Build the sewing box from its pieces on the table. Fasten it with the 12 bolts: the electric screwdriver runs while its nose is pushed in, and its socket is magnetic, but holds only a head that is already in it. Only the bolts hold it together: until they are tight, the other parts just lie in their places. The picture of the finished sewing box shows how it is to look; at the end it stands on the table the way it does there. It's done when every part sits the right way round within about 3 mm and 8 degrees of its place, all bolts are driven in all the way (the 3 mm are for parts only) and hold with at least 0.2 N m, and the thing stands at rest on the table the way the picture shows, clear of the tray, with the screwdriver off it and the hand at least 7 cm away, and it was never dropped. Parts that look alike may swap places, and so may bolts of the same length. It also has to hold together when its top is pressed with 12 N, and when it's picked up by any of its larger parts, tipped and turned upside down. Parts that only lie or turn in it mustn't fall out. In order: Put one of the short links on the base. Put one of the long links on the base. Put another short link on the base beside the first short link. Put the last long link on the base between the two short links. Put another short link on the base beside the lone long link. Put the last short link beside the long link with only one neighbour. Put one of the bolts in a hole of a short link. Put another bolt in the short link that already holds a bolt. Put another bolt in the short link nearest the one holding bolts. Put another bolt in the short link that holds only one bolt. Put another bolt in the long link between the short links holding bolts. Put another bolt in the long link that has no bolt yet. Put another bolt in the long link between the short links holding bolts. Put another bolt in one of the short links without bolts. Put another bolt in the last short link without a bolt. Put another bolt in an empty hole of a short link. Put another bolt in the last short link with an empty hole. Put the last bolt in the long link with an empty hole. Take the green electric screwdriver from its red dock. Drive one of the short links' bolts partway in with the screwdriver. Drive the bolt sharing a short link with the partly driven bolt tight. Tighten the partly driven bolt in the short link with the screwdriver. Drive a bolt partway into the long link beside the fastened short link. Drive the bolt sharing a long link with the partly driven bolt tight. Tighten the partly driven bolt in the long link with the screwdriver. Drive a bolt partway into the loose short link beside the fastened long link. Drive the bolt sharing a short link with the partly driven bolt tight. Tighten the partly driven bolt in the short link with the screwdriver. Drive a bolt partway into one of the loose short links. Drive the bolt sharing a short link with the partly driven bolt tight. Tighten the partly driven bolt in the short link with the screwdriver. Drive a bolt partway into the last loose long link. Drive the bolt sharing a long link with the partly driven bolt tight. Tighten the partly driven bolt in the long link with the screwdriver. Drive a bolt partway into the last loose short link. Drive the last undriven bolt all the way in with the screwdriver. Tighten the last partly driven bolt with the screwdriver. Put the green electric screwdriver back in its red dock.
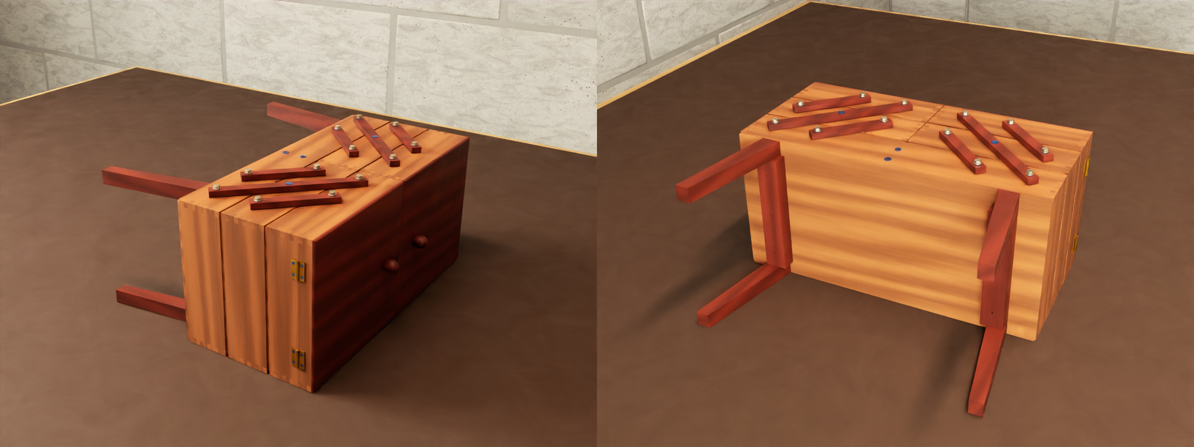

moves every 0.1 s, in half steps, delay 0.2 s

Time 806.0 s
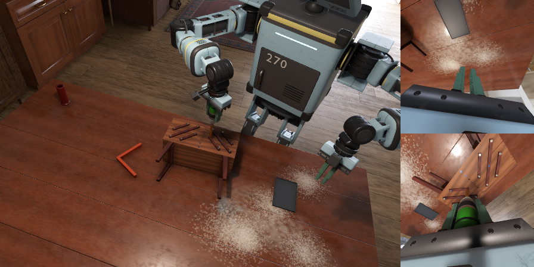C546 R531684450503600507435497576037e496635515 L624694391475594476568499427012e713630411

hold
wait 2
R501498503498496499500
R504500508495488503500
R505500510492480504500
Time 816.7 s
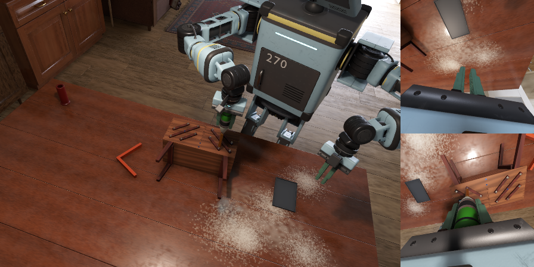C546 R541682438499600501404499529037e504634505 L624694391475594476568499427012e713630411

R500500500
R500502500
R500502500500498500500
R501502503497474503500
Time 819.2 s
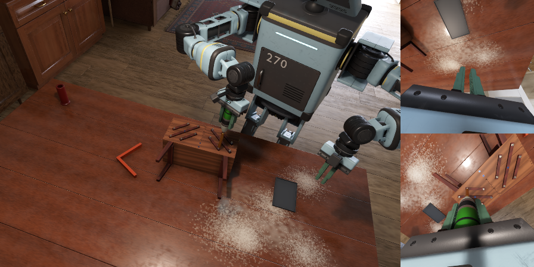C546 R543683441493599492426500567037e502635507 L624694391475594476568499427012e713630411

R502502501508398507500
R500502500506406506500
R500502500503442503500
R500502500502478501500
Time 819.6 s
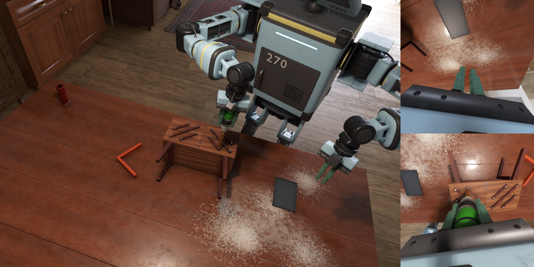C546 R543683441493600493400493498037e502634507 L624694391475594476568499427012e713630411

hold
hold
hold
hold
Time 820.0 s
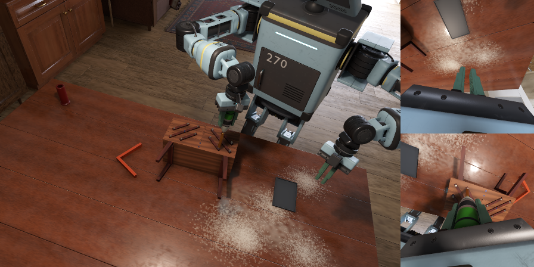C546 R543683441493599493404491472037e502633507 L624694391475594476568499427012e713630411

hold
R500500500
R500498500
R500494500501508498500
R497488495502536494500
R493484489505564491500e507490492
R491486489507574490500
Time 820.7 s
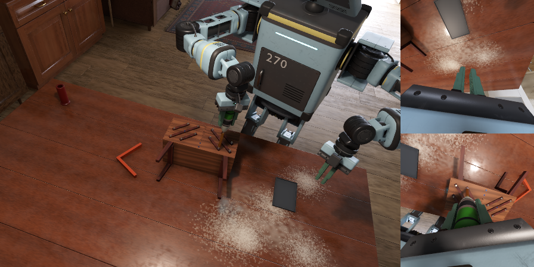C546 R543683441494600494403493477037e502633507 L624694390475594476568499427012e713630411

R493488489509568492500
R495492494506540495500
R499496497501514498500
hold
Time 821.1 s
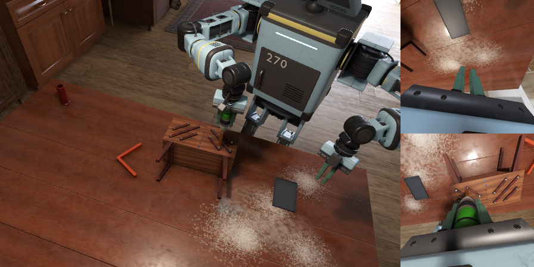C546 R541680438499600501404499526037e504632505 L624694390475594476568499427012e713630411

hold
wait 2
R501496504
R501496511
R501496511
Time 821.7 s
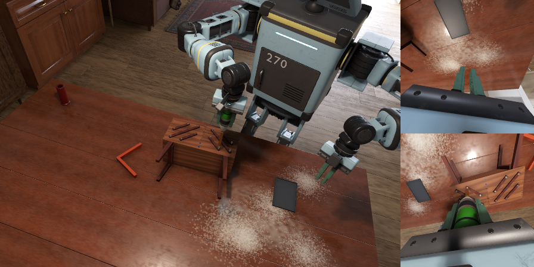C546 R541680438499600501404499529037e504632505 L624694390475594476568499427012e713630411

R503496509
hold
hold
hold
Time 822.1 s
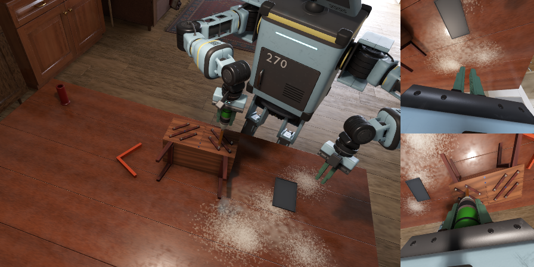C546 R541680440499600500404499529037e503632506 L624694391475594476568499427012e713630411

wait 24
R501500498
R499506491
R498512487
R497510489
R497504495
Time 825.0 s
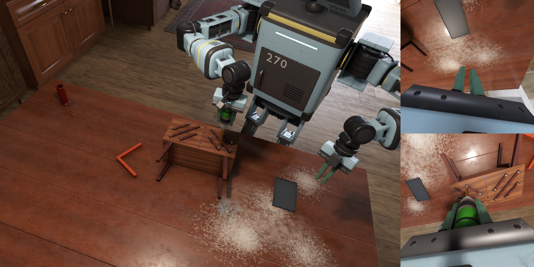C546 R541680440499600501404499529037e503632506 L624694391475594476568499427012e713630411

R498502499
hold
R500500500
R500500500
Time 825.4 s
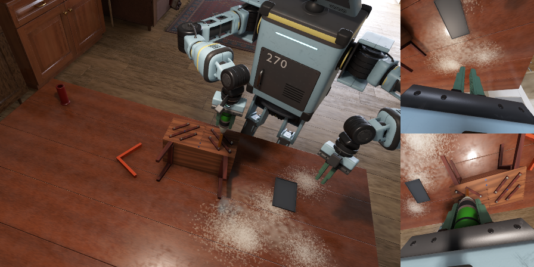C546 R541682438499600501404499529037e504633505 L624694390475594476568499427012e713630411

R500502500
R500502500
hold
R499500502500492500500
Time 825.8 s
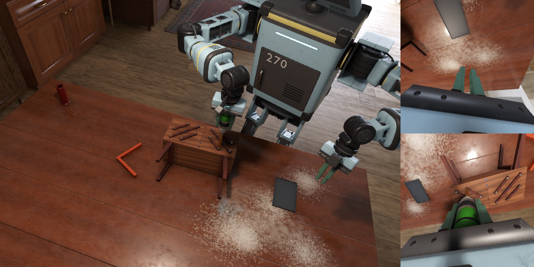C546 R541683438499600501404499529037e504634505 L624694390475594476568499427012e713630411

R501500504497466501500
R502500507495440503500
R502500507494428505500
R503500505497442503500
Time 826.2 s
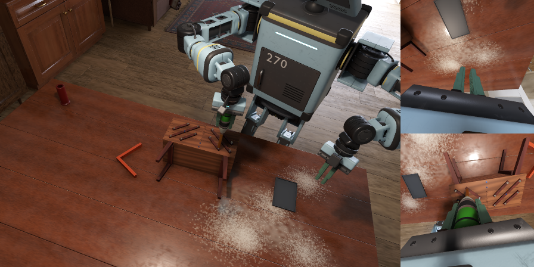C546 R541683439499600499401499512037e503634505 L624694390475594476568499427012e713630411

R503498505497500501500
R501496503496562499500
R501496503497594495500
R502496501499602496500
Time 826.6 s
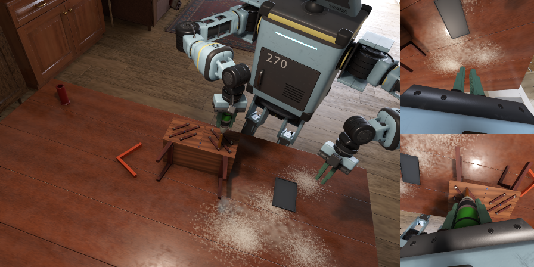C546 R541684440497600496400497494037e502634507 L624694390475594476568499427012e713630411

R502498501499604496500
R501498503499596496500
R501498503499558496500
R501498503501520498500
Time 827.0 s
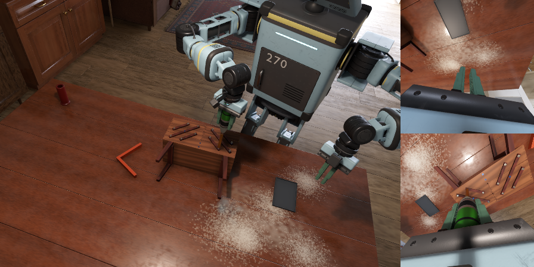C546 R541684440497600495423501564037e502635507 L624694390475594476568499427012e713630411

hold
hold
hold
hold
hold
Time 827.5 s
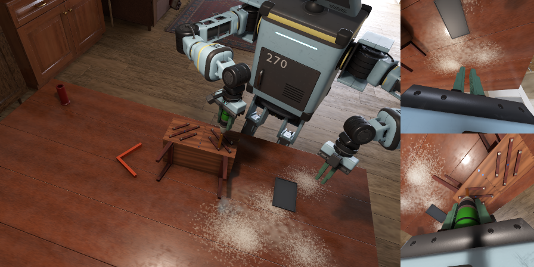C546 R541684440497600495436502576037e502636507 L624694390475594476568499427012e713630411

hold
R500498500503498499500
R499498497505490497500
R497498495507482498500
R498498493507480498500
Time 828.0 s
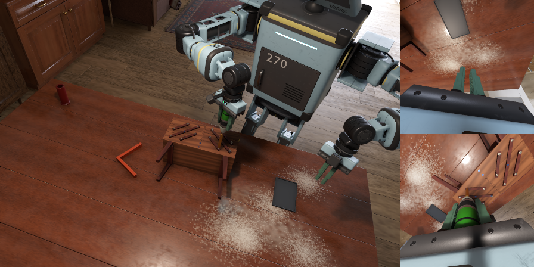C546 R541684440497600495435502576037e502636507 L624694390475594476568499427012e713630411

R498498493507478498500
R497500495505478497500
R499500496503478499500
R502500501500478500500
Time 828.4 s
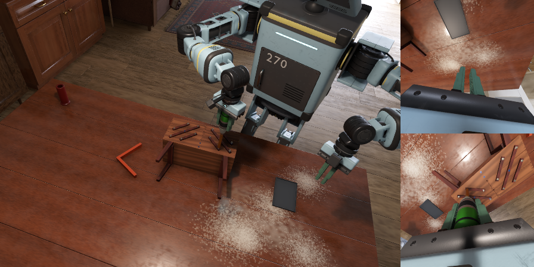C546 R541684438499600500425499566037e504635505 L624694390475594476568499427012e713630411

R503500503500478500500
R501500503501480498500
R499500504501480498500
R497500501501478498500
